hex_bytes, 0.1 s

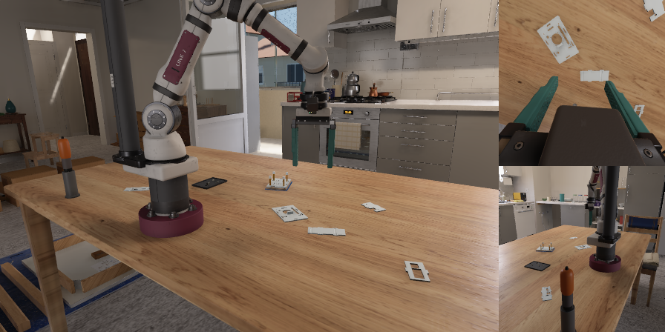R 155 205 817, -1 100 0, 95 1 -32, 76. Camera 372, -1 25 97, 100 3 0

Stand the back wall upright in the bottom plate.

7EE8188408087FF7D70CD
